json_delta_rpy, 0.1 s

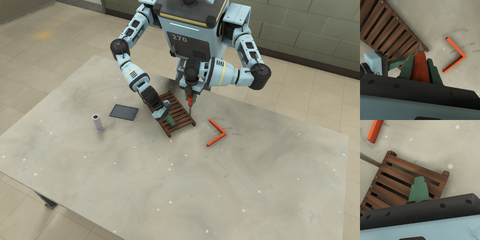R 519 102 41, 0 61 -79, 100 0 0, 0. L 429 167 174, -1 -1 -100, 1 100 -1, 30. Base. Camera 1301 524 1118, -58 -28 -76, -43 90 0

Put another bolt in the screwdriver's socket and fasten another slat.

{"left": {"position": {"x": -1.6, "y": 0.1, "z": -0.5}, "rotation": {"roll": 0.2, "pitch": 0.0, "yaw": 0.0}, "grip": 0.00}}
